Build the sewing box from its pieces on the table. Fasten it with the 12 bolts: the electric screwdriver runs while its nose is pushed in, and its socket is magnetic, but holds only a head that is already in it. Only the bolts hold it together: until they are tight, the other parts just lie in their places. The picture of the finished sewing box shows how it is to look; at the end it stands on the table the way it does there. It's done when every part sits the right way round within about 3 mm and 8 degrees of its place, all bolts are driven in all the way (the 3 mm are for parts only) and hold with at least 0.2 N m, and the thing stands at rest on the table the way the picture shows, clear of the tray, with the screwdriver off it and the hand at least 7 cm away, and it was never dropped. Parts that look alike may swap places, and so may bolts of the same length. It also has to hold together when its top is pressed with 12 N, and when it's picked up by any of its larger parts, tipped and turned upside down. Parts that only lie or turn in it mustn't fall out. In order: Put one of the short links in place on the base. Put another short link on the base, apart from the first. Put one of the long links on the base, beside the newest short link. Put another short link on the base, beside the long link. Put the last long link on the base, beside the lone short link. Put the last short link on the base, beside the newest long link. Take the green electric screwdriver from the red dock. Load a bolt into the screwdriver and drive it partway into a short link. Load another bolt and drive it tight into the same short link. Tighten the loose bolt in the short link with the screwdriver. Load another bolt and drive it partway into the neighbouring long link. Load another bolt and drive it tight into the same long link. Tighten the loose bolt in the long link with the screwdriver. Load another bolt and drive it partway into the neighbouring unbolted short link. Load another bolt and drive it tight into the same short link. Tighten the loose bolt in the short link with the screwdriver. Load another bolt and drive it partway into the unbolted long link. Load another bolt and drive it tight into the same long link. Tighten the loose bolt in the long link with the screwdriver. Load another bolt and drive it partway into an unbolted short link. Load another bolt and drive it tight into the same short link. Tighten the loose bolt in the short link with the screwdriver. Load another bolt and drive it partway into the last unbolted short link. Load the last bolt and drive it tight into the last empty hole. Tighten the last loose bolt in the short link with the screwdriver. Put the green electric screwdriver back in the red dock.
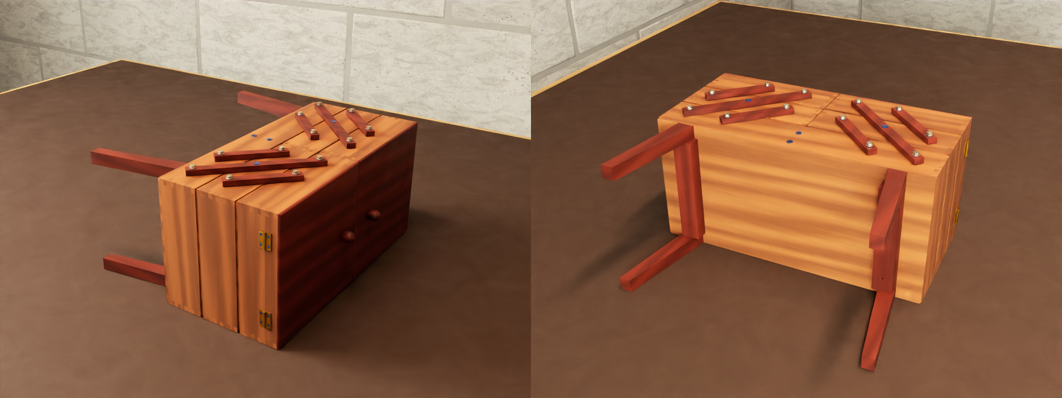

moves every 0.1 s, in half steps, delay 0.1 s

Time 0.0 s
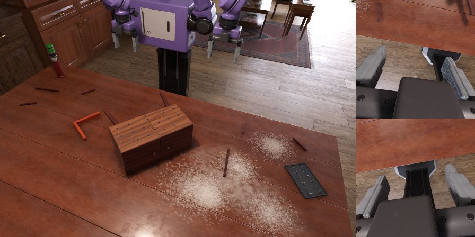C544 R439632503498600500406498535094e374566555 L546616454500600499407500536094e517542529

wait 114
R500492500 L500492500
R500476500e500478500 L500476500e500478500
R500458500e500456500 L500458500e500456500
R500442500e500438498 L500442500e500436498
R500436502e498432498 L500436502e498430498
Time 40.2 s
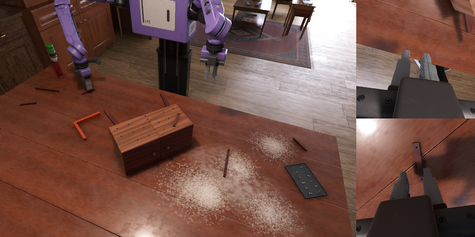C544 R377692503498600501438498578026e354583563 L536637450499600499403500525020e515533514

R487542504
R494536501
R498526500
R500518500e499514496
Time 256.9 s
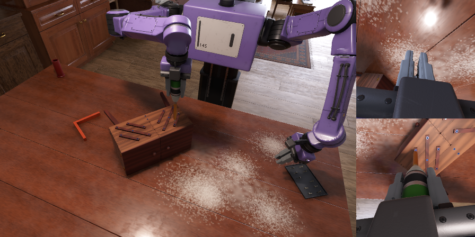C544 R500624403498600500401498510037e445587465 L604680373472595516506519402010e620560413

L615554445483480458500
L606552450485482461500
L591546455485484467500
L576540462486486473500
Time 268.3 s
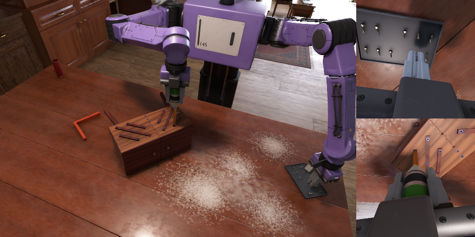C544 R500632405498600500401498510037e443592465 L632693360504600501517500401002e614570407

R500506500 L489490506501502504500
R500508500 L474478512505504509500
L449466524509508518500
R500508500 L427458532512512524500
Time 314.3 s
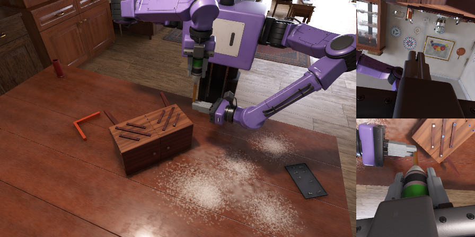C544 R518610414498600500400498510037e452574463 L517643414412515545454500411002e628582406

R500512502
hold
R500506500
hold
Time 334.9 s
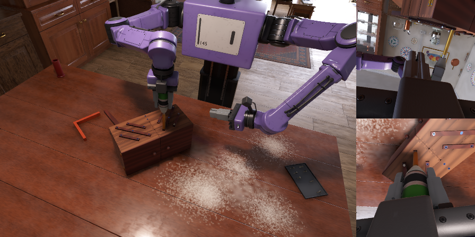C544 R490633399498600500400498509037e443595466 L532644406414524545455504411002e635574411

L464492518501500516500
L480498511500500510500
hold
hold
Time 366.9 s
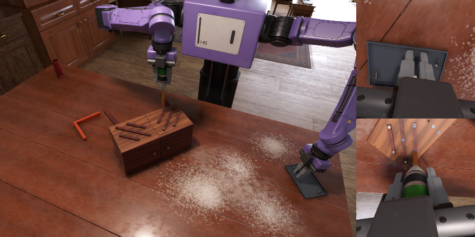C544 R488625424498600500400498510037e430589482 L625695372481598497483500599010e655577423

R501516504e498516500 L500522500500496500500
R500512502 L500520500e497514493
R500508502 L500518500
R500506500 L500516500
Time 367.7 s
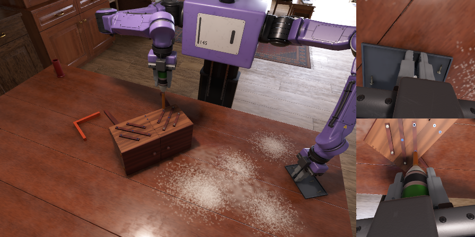C544 R488629424498600500400498510037e430592482 L625701372481598497481500598010e654580421

hold
R500502502 L498502502
hold
hold
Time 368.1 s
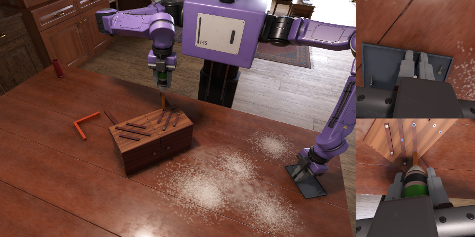C544 R488629424498600500400498510037e430592482 L625701372481598496481500598010e654580421

hold
hold
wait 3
L500502500500500500497
R500502500 L500500500
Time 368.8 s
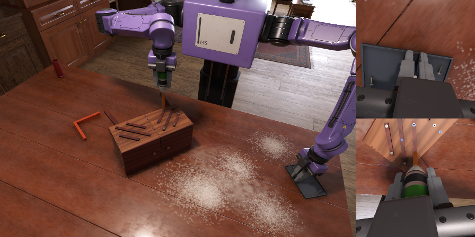C544 R488630424498600500400498510037e429592482 L624701372482598496481500598005e654580421

R500504500
R500506500
R500506500
R498504500
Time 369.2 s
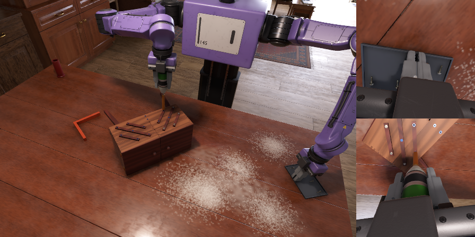C544 R488631424498600500400498510037e429593483 L624701372482598496481500598005e654580421

R498504498
hold
R500500498 L502500500
R502500498 L506500501
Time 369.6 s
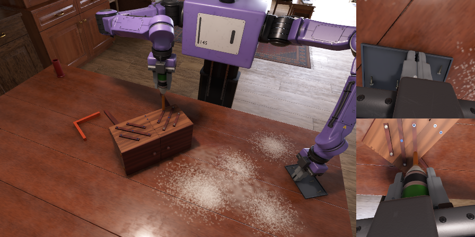C544 R488631424498600500400498510037e429593483 L624701372481598496481500598005e654580421

R504500501 L510498502
L512498502
R502500502 L512500502500500498500
R499500504 L510502502502500490500
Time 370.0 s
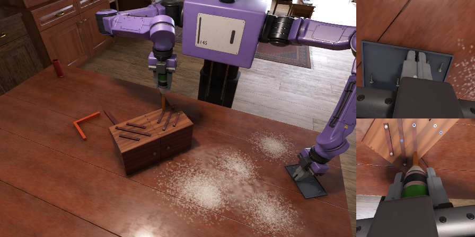C544 R488631424497600500400497510037e430593482 L626700372482598497481500598005e655580422

R497500504 L508502501503500482500
R496500501 L506504501504500476500
R496500499 L504504501504500474500
hold
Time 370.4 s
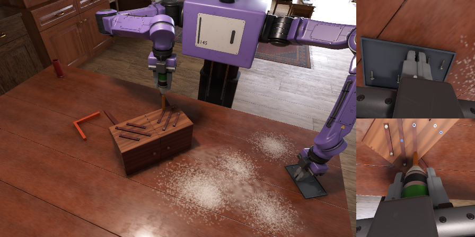C544 R488631424498600500400498510037e429593483 L627701373492600498481500598005e648577417

R498500498 L502502502502500490495
R502500498
R502502500
hold
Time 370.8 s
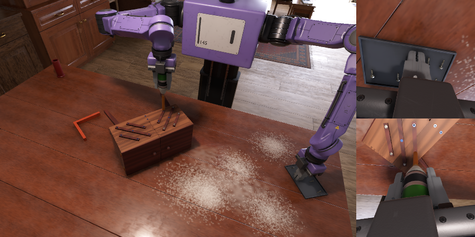C544 R488631424498600500400498510037e429593483 L627701373496600499481500598002e645575415

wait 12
R500502500
R500504500
R500508500
R500510500
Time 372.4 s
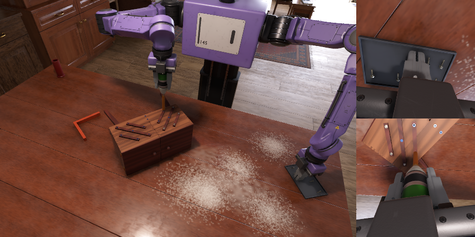C544 R488631424498600500400498510037e429593483 L627701373496600499481500598002e645575415

R500510500
hold
R500508500
R500508498 L500496500
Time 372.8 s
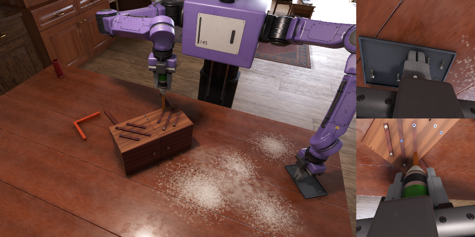C544 R488632424498600500400498510037e429593483 L627701373496600499481500598002e645575415

L500490500
L500482498
R500506500 L500476498
L500472500
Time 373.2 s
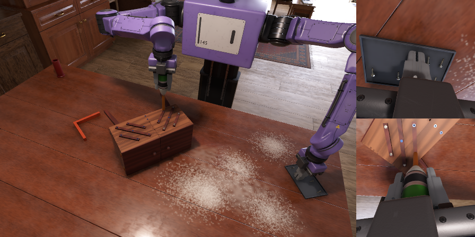C544 R488632424498600500400498510037e429593482 L628699373496600499481500598002e645574416

L498472500
L500474500
L498478498
L498484498
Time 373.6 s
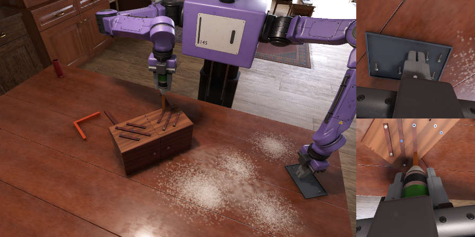C544 R488632424498600500400498510037e429593482 L628695373496600499481500598002e646571418

L500490500
L500494500
hold
hold
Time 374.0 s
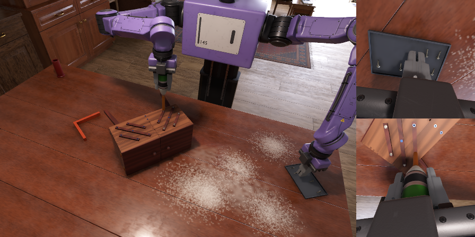C544 R488632424498600500400498510037e429593482 L628693373496600499481500598002e646570418

hold
hold
hold
hold
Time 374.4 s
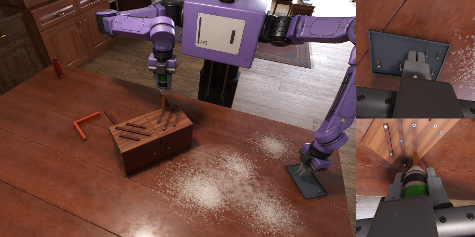C544 R488632424498600500400498510037e429593482 L628693373496600499481500598002e646570418

hold
hold
hold
hold
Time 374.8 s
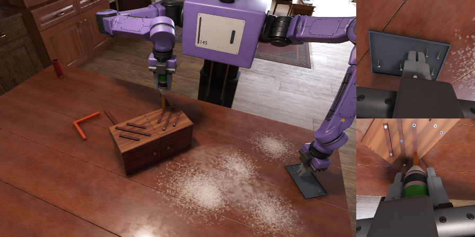C544 R488632424498600500400498510037e429593482 L628693373496600499481500598002e646570418

R500502500 L494496501502496500500
R500498500 L483486507505488505500
R500492500 L467474513508476512500
R500488500 L452466520513464519500e520490516
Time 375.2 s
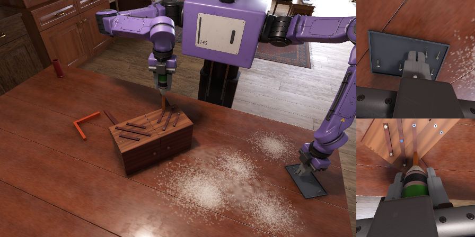C544 R488632424498600500400498510037e429593483 L626692373495600500478499597002e646569419

R500482500 L439460526519452522500
R502474500 L425456532524444525500
R504470499 L417452534528440525500
R504470499 L413452535532438526500
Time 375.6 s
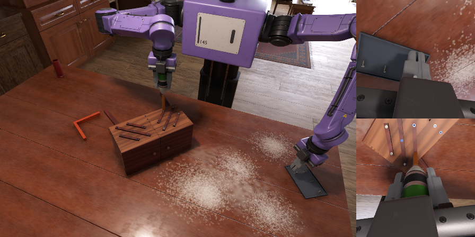C544 R488629424498600500400498510037e430591482 L616686377483598507454486588002e648567421

R509468495e508486489 L409450535536438527500
R517468493 L409452535538438525500
R530468489 L408452537543440524500
R537466486 L410452537545442522500
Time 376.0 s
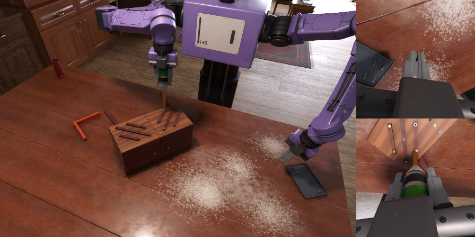C544 R489626424498600500400498510037e430589481 L603679382468594515433467567002e649566422

R544466483 L410452537547442520500
R548466482 L410452537549444519500
R552466483e534474459 L410452539552446517500
R552466481 L410454537554448516500e496506489
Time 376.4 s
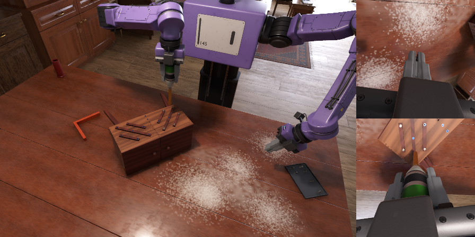C544 R497620421498600500400498510037e436583474 L586670388449583524422444527002e648565422

R552466481 L408454537556450514500
R552470481 L408454537559452512500
R550470482 L408454539561454511500
R547470484 L406454540563458511500
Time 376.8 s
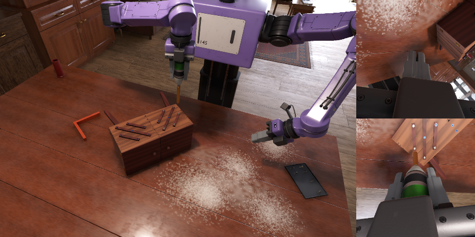C544 R504615418498600500400498510037e441580470 L573663393437571531423436492002e647566420

R543472487 L406454540565460509500
R539476487e530486477 L404454540567462510500
R535480488 L404454540568464508500
R530482489 L402456540570468506500
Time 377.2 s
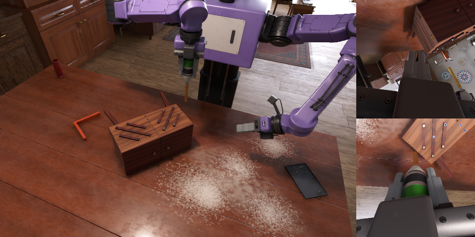C544 R512611416498600500400498510037e448576465 L556654399424553538435444449002e642568416

R528484491 L401456542572472507500
R521488494 L399456543572474505500
R517490495 L399460545570478504500
R513492496 L399464543568482504500
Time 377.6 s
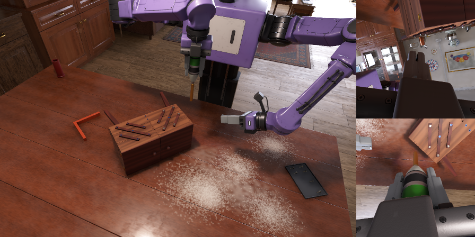C544 R516609414498600500400498510037e451574463 L540647404417535543446467422002e637572412

R511494496 L405472542560486502500
L414480538550490503500
L429488532536492502500
L447496527522496502500
